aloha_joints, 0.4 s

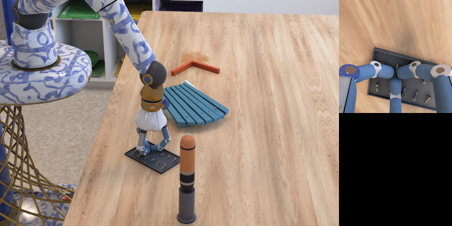R joints 43 53 13 94 -18 39 34, 459 -267 3, -7 3 -100, 60 -80 -6, 7, tips 0 -12 133, 10 6 132, -10 6 133. Torso joints 527. Base. Camera 634 -1666 903, -7 87 -48, 100 8 0
[0.744, 0.932, 0.225, 1.641, -0.319, 0.677, 0.585, 0.05, 0.000, -0.012, 0.133, 0.010, 0.006, 0.132, -0.010, 0.006, 0.133, 0.527, 0.000, 0.000, 0.000]

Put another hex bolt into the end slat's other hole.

[0.744, 0.933, 0.225, 1.640, -0.319, 0.677, 0.586, 0.00, 0.000, -0.007, 0.131, 0.006, 0.003, 0.131, -0.005, 0.004, 0.131, 0.527, 0.000, 0.000, 0.000]
